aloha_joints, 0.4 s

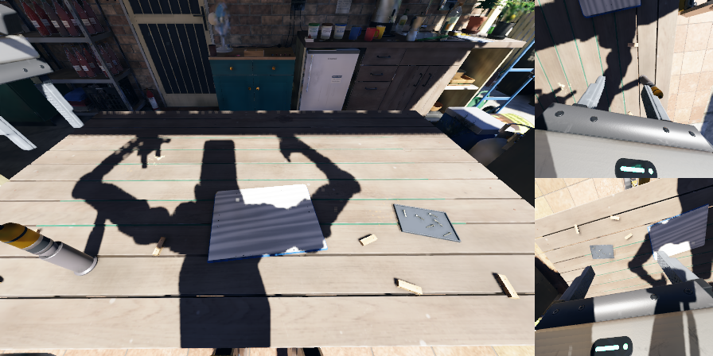R joints 0 126 40 109 -41 107 -139, 280 -290 436, 0 0 -100, 0 100 0, 110. L joints 135 71 -115 96 -64 107 -80, 378 372 314, -9 -15 -99, -95 30 4, 64. Torso joints 368. Base. Head 1 47. Camera 119 1 480, 68 1 -73, 2 -100 0
[2.352, 1.234, -2.009, 1.675, -1.120, 1.865, -1.398, 0.59, -0.007, 2.191, 0.703, 1.908, -0.717, 1.872, -2.430, 1.00, 0.368, 0.000, 0.000, 0.000, 0.016, 0.821]

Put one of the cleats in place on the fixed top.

[2.314, 1.362, -2.108, 1.609, -1.340, 1.869, -1.234, 0.59, -0.008, 2.186, 0.700, 1.916, -0.721, 1.867, -2.428, 1.00, 0.370, 0.000, 0.000, 0.000, 0.016, 0.819]
